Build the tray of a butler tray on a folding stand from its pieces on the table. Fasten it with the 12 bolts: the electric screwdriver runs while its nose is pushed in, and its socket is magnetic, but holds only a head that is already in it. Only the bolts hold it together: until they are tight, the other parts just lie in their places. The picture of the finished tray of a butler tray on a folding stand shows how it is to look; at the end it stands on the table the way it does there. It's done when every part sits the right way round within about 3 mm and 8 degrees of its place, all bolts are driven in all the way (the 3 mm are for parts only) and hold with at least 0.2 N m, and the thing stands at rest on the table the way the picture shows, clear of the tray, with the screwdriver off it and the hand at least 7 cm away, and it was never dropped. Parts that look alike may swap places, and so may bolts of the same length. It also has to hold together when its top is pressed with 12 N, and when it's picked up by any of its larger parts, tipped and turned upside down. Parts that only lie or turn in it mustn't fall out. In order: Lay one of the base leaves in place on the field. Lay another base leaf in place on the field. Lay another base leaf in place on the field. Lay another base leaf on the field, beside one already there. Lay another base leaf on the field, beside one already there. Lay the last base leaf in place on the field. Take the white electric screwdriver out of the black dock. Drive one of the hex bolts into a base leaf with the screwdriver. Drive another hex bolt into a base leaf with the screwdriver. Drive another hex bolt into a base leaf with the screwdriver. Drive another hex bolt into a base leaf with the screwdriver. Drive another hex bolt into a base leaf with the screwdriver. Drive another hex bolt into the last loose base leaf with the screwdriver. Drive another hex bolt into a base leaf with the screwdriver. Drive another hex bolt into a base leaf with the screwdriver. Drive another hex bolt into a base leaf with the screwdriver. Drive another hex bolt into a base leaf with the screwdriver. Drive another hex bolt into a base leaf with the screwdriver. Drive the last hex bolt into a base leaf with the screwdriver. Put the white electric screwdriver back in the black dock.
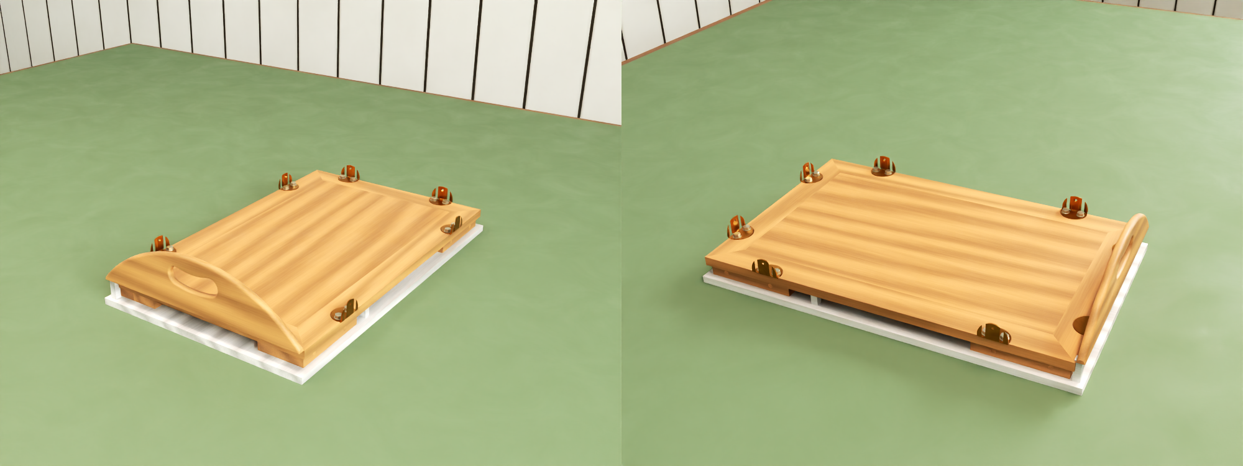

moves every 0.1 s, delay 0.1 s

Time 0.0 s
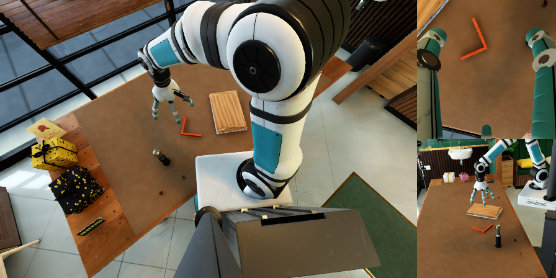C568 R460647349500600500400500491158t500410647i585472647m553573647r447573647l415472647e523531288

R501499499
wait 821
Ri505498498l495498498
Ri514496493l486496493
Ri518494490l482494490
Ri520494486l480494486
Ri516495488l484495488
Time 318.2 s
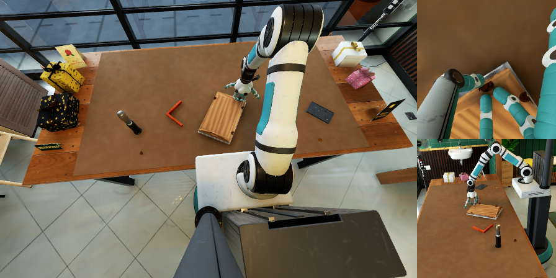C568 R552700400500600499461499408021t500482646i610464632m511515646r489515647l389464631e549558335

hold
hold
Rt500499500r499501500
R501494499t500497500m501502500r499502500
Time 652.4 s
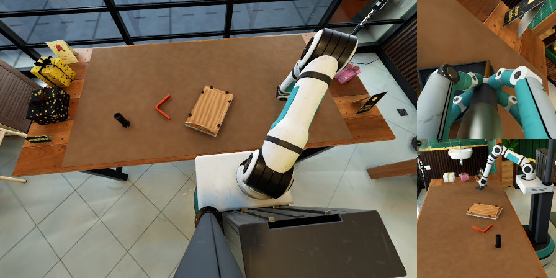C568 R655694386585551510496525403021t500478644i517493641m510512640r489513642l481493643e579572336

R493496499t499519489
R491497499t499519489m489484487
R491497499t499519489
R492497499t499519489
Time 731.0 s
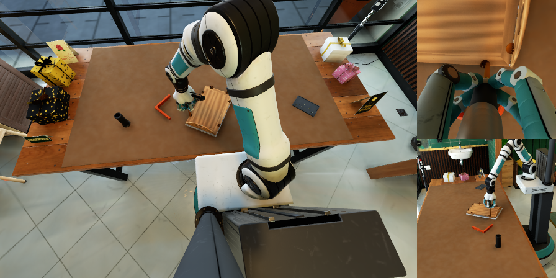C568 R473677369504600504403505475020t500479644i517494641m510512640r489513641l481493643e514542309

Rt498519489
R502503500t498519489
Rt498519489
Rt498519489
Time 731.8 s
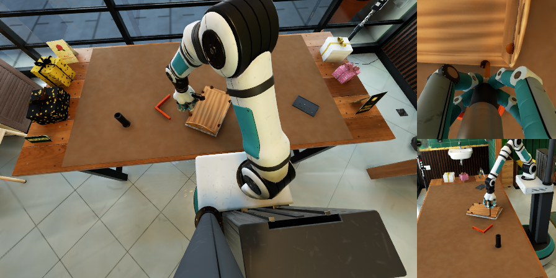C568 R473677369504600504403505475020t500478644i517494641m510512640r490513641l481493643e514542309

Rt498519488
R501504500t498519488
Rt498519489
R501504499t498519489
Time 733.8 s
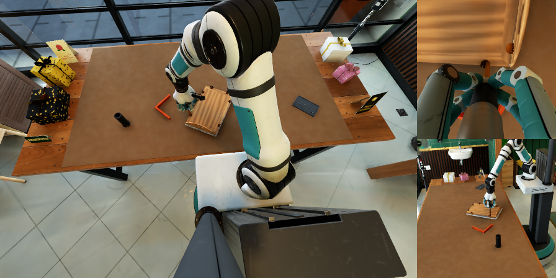C568 R473677369504600504403505475020t500478644i517493641m510512640r490514641l481494643e514542308

Rt499519488
Rt499519488
Rt499519488i478508484
Rt499519488l527501482
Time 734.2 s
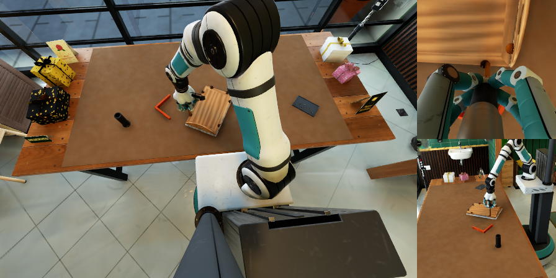C568 R473677369504600504403505475020t500478644i517493641m510512640r490514641l481494643e514542308

Rt499519488
Rt499519488
Rt499519488m486485486
Rt499519488
Rt499519488
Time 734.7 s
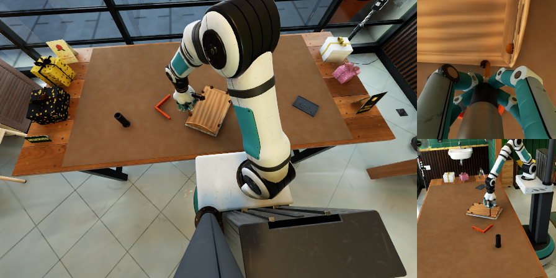C568 R473677369504600504403505475020t500478644i517493641m510512640r490513641l481493643e514542308

Rt499519488
Rt499519488
Rt499519488
R505500499500500504500t499519488r510480485
R511499498500500510500t499519488
R516499498501500515500t499520488
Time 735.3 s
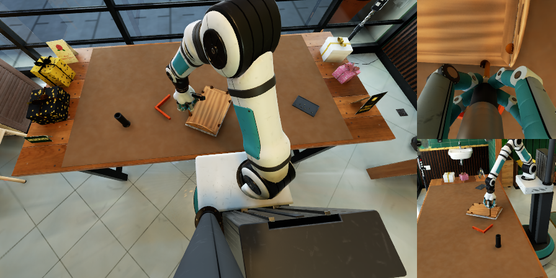C568 R475677369500600504403501475020t500478644i517493641m510512640r490513641l481493643e517540308

R517500498501500517500t499520488
R517501498501500516500t499520488
R517502498501500516500t499520488l527503483
R516503498500500517500t499520488
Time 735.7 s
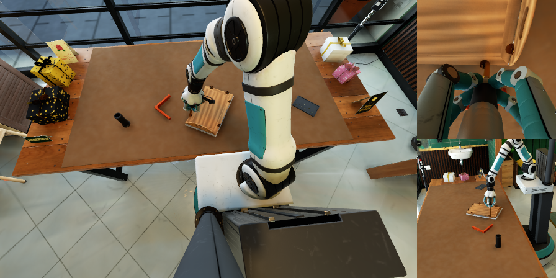C568 R480677368477597506406479475020t500478644i517494641m509512640r489513641l481493643e525537307

R516504499500500516500t499520488r511481485
R512502500501500512500t499520488m488485487l527504482
R506499500501500507500t499520488r512481485
R502497500t499520487m488484486l526504482
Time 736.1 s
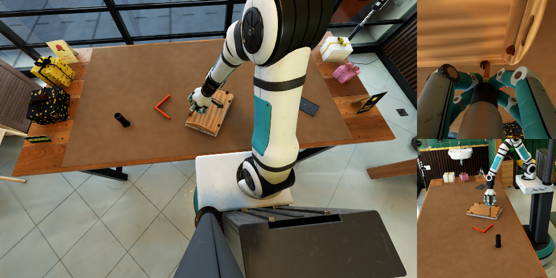C568 R485679368458591507411461475021t500478644i517494641m509513640r489513641l481492643e530537309

R500495500t499520487
R501492500t499520487l526505482
R505487500t499520487i478506484
R506486500t499520488
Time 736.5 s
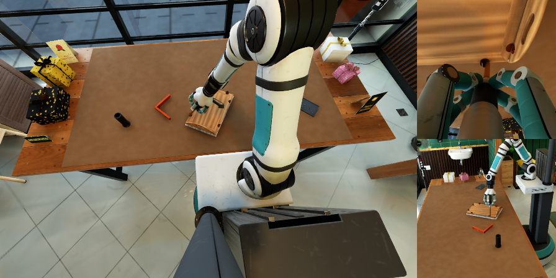C568 R486677368457590507412460475021t500478644i517494641m509513640r489513641l481492643e532536307

Rt499520488m489484486
Rt499520488
Rt499520488i477505485
R501498499t499520488
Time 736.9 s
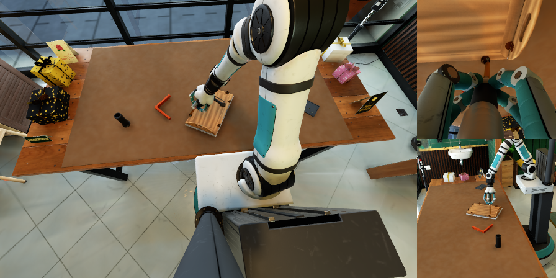C568 R487674369457590507412460475021t500478644i517494641m509513640r489513641l481493643e532536306

Rt499520487l526506482
Rt499520487
Rt499520487
Rt499520487
Rt499520488r513481485
Rt499520488
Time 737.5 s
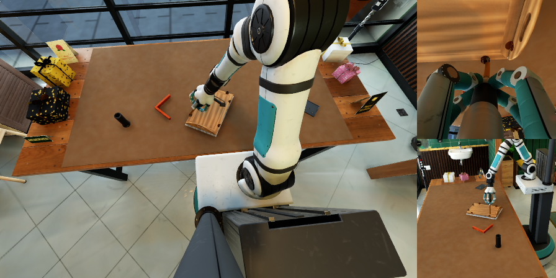C568 R487674368457590507412460475021t500478644i517494641m509512640r489513641l481493643e532535306

Rt499520488
Rt499520487
Rt499520487
Rt499520487
Rt499520488
Rt499520488
Rt499520488i477505484m489483486r513482485
Rt499520488
Rt499520488
Rt499520487
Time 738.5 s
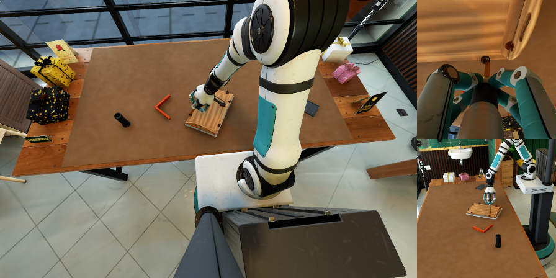C568 R487674368457590507412460475021t500478644i517494641m509512640r489513642l481493643e532535306

Rt499520487
Rt499520487
Rt499520488
Rt499520488l526506482
Rt499520488
Rt499520487
Rt499520487
Rt499520488
Rt499520488
Rt499520488
Rt499520487
Rt499520487
Rt499520488
Rt499520488
Rt499520488
Rt499520487
Rt499520487
Rt499520488
Rt499520488
Rt499520488
Rt499520487
R504497499499501500500t499520487
R511492498498506500500t499520487
R521488499496513501500t499520488
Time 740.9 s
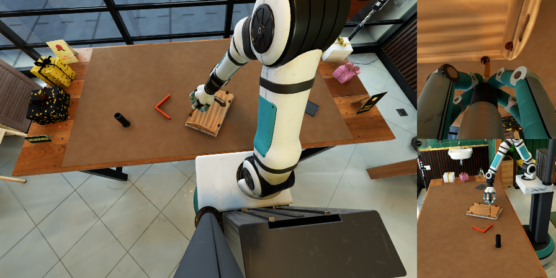C568 R489673368457590507411460479021t500478644i517494641m510512640r489513642l481493643e533535305

R532490500492522501500t499520488
R540494502488529501500t499520488
R543496503486531501500t499520487m489484486
R542497503486531501500t499520487
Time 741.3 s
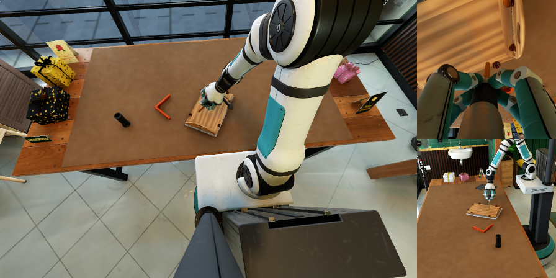C568 R506670370459591509413458527021t500478644i517494641m510512640r489513642l481493643e539533302

R542498503487531501500t499520488
R543498502487531501500t499520488
R544498503487531502500t499520487
R543498503487531502500t499520487
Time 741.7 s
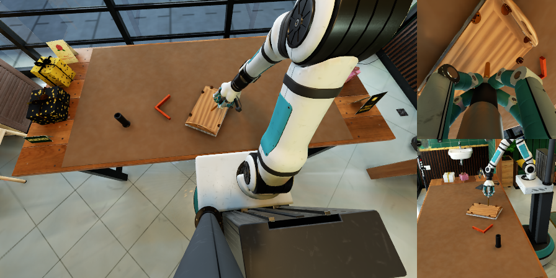C568 R522670371461591510434464566021t500478644i517494641m510512640r489513642l481493643e546532302

R543498502487531501500t499520487
R543499501487532501500t499520487
R542501502488532501500t499520487
R541501503488532501500t499520487
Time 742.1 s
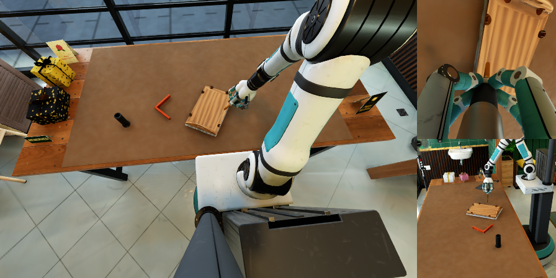C568 R541670372463592511475479595021t500478644i517494641m510512640r489513642l481493643e552533302

R542497504488531501500t499520487
R543495504489531501500t499520487
R543495503489532501500t499520487
R543496503489533501500t499520487
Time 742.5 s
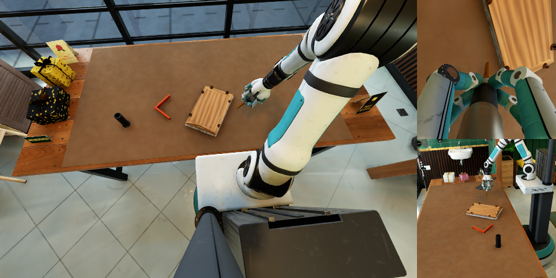C568 R562669374467594511529499596021t500478643i517494641m510512640r489513642l481493643e558534303

R543496503489532501500t499520487
R543496504489532501500t499520487r512481485
R544497505489532501500t499520487
R546498506490532501500t499520487
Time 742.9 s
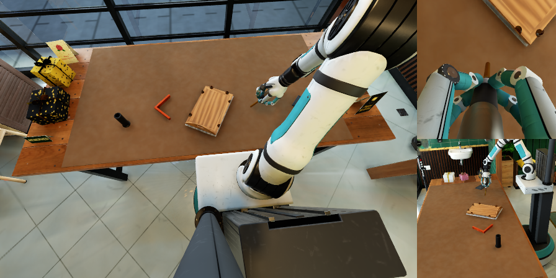C568 R579668376469595511566513574021t500478643i517494641m510512640r489513642l481493643e565537305

R546499506490533500500t499520487
R546499506490533499500t499520487
R546498505491532499500t499520487
R545498504491533499500t499520487
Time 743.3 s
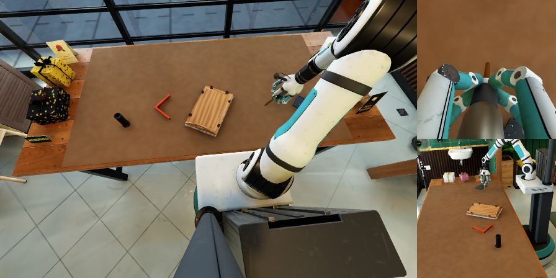C568 R599669378475596511592521532021t500478643i517494641m510512640r489513642l481493643e572541308

R544497505491533499500t499520487
R545496506492533499500t499520487
R546496508493533498500t499520487
R546496509493533497500t499520487
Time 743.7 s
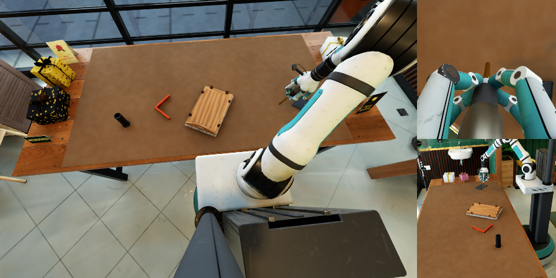C568 R619668381481598509596521480021t500478643i517494641m510512640r489513642l481493643e580546311

R545497509493533497500t499520487
R544498509494533497500t499520487
R544500509495534497500t499520487
R545501508495533496500t499520487
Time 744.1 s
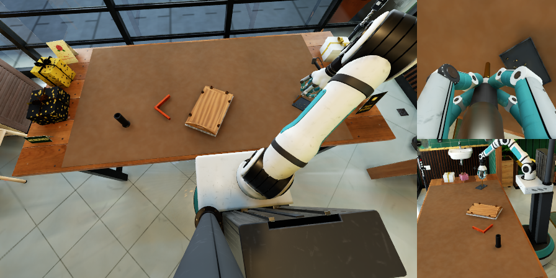C568 R640668386488599507574513434021t500478643i517494641m510512640r489513642l481493643e588554315

R542504507496530496500t499520487
R535506507497526496500t499520487
R523510504498517497500t499520487
R512512502499509499500t499520487l526505481
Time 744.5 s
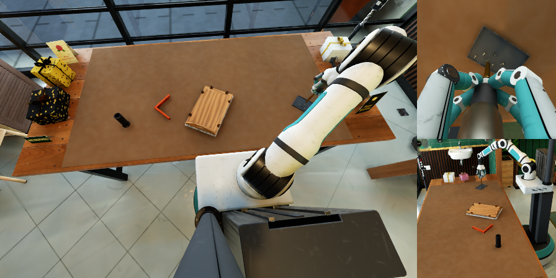C568 R655672388495600504545506411021t500478643i517494641m510512640r489513642l481493643e595564319

R505512500t499520487
R501509500500501500500t499520487
R499504500t499520488
Rt499520488
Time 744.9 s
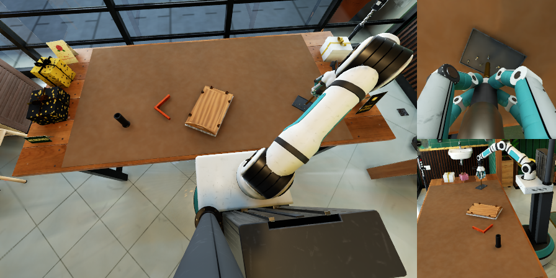C568 R657676389495600504542506409021t500478644i517494641m510512640r489513642l481493643e597568321

Rt499520487
Rt499520487
Rt499520487
Rt499520488
Rt499520488
Rt499520487
Rt499520487
Rt499520487
Rt499520488
Rt499520488
Rt499520487
Rt499520487m490483486
Rt499520487
Rt499520488l526505482
Rt499520488
Rt499520487
Rt499520487
Rt499520487
Rt499520487
Rt499520487
Rt499520487
Rt499520487
Rt499520487
Rt499520487
Rt499520487
Rt499520487
Rt499520487
Rt499520487
Rt499520487m489484486
Rt499520487
Rt499520487
Rt499520487
Rt499520487
Rt499520487
Rt499520487
Rt499520487
Rt499520487
R499498499t499520487
R500501502t499520487
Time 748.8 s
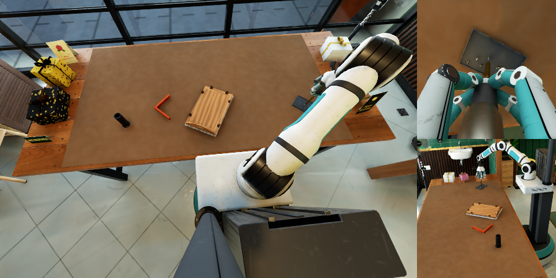C568 R657676389495600504542506409021t500478643i517493641m510512640r489513642l481493643e597568321

R500504504t499520487
R499505504t499520487
R499505502t499520487
R499503501t499520487
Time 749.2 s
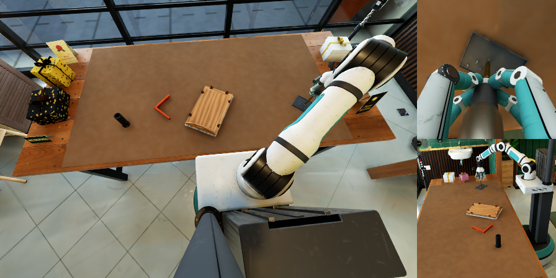C568 R657679391495600504542506409021t500478643i517493641m510512640r489513642l481493643e597570322

R499502500t499520487
R499501499t499520488
R499500498t499520488
Rt499520487
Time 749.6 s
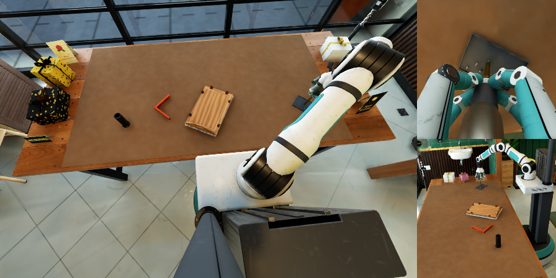C568 R657681391495600504542506409021t500478644i517493641m510512640r489513642l481493643e598571322

R499499499500499500500t499520487
R498499503500495500500t499520487
R497499507500490500500t499520488
R496499510500488500500t499520488
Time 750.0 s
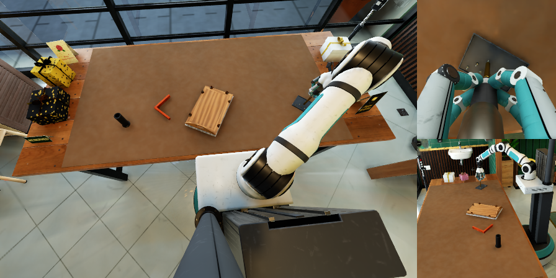C568 R657681393495600503549506413021t500478643i517493641m510512640r489513642l481493643e598572324

R496499510500488500500t499520488
R496499509500488500500t499520487
R496499509501488500500t499520487
R496499510501488500500t499520488
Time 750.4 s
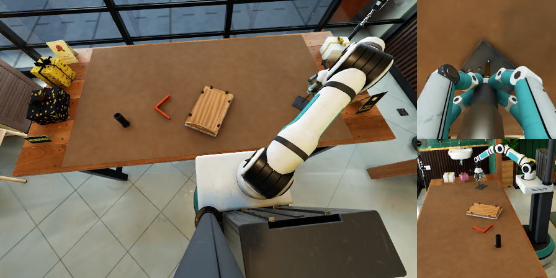C568 R655681398494600502566506425021t500478643i517493641m510512640r489513642l481493643e597576326

R496499510500488500500t499520488
R496500510500488500500t499520488
R496500509500488500500t499520488
R496500509501488500500t499520488
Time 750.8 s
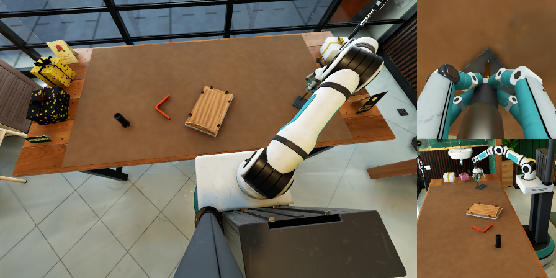C568 R654681402494600501579505438021t500478644i517493641m510512640r489513642l481493643e597580329

R496500510501489500500t499520488
R496500509500493500500t499520488
R497500507t499520488
R499500505t499520488
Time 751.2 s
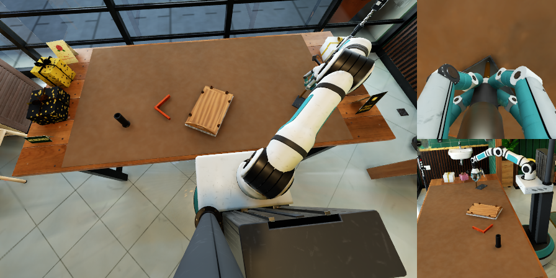C568 R653681406493600500584505446021t500478644i517493641m510512640r489513642l481493643e596583331

R500500503t499520488
R499500501t499520488
R499499500t499520488
R499498499t499519488
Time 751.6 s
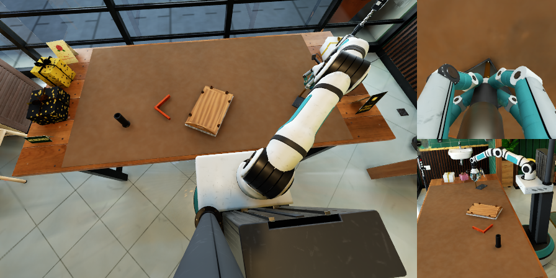C568 R653681407493600500584505446021t500478644i517493641m510512640r489513642l481493643e597585332

R499496498t499520488
R499492498t499520488
R500490496502500501500t499520488r512482485
R505493491506501506500t499520488
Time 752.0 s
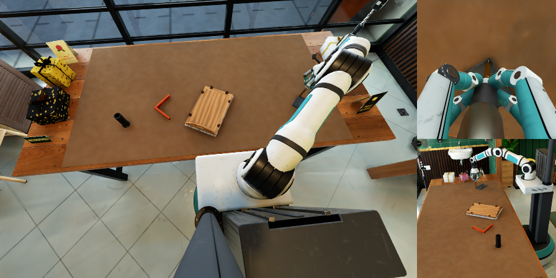C568 R653679406493600501584507446021t500478644i517493641m510512640r489513642l481493643e596583330

R512497485511502511500t499520488
R515501482515503513500t499520488
R513503481516503514500t499520488
R511505480517504514500t499520488l526504482
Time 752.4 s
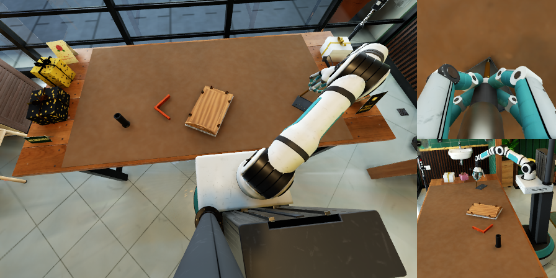C568 R657680401475595521578532446021t500478644i517493641m510512640r489513642l481493643e604581323

R510508479518505513500t499520488
R509510478518506512500t499520488
R507511477518507511500t499520488
R504511477518509509500t499520488
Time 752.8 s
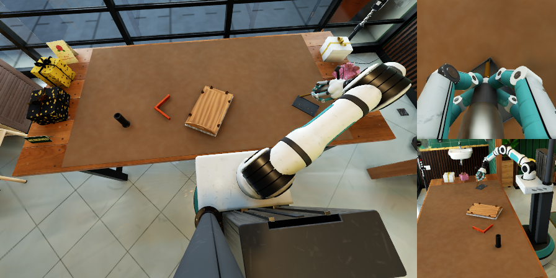C568 R661684393462580547565559453021t500478644i517493641m510512640r489513642l481493643e612582313

R501511477518511508500t499520488
R498511480516511507500t499520488
R496512482515512505500t499520488
R493511483514513504500t499520488
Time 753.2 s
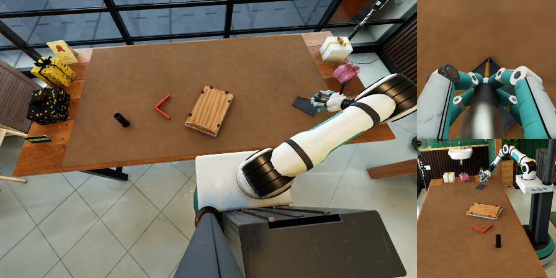C568 R661689385466561572551576460021t500478644i517493641m510512640r489513642l481493643e617581305

R491509484512514503500t499520488
R489507487511514501500t499520488
R488506490509513500500t499520488
R492503493505509500500t499520488
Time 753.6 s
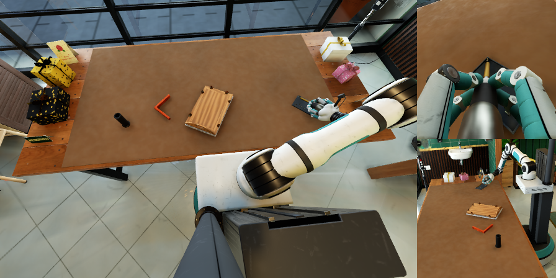C568 R657693380481547586541584464021t500478644i517493641m510512640r489513642l481493643e618579301

Rt499519488
Rt499519488
Rt499520488
Rt499520488
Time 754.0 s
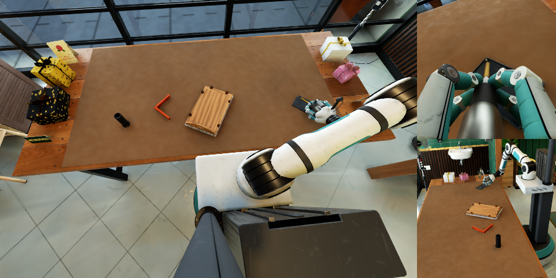C568 R657693380484545588540584464021t500478644i517493641m510512640r489513642l481493643e617579301

Rt499520488
Rt499519488
Rt499519488
Rt499520488
Rt499520488
Rt499520488
Rt499519488
Rt499519488
Rt499519488
Rt499520488
Rt499520488
Rt499519488r512481485
Rt499519488
Rt499519488
Rt499520488
Rt499520488
Rt499519488
Rt499519488
Rt499519488
Rt499520488
Rt499520488
Rt499519488
Rt499519488
Rt499519488
Rt499520488
Rt499520488
Rt499519488
Rt499519488
Rt499519488
R499499500499501501500t499519488
R497499501499504506500t499519488
R496500502499507510500t499519488
R496501502498508511500t499519488
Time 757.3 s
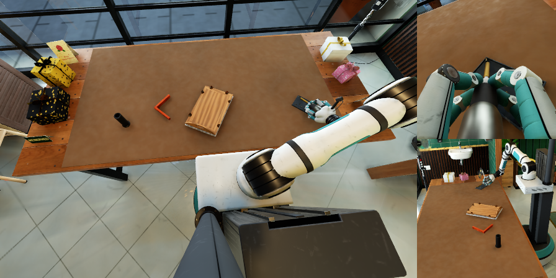C568 R656693380484545588533586461021t500478643i517493641m510512640r489513642l481493643e617579302

R496501502498508511500t499519488
R496500502499508511500t499519488
R497500502499506509500t499519488
R498500502499503504500t499519488
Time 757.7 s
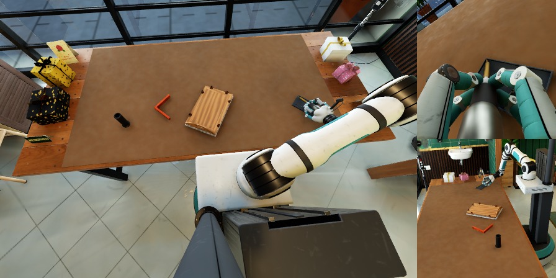C568 R655694381487545588513589457021t500478643i517493641m510512640r489513642l481493643e617579303

R498500501t499519488
R498499500t499519488
Rt499519488i478506484
Rt499519488
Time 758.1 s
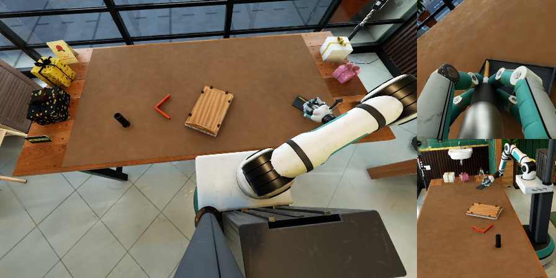C568 R655695382488545588511589456021t500478643i517494641m510512640r489513642l481493643e616579303

Rt499519488
Rt499519488
Rt499519488
Rt499519488
Rt499519488
Rt499519488
Rt499519488
Rt499519488
Rt499519488
Rt499519488
Rt499519488
R499499500t499519488
R499500501t499519488
R498500502t499519488
R498500503t499520488i478506485
R499500503t499520488
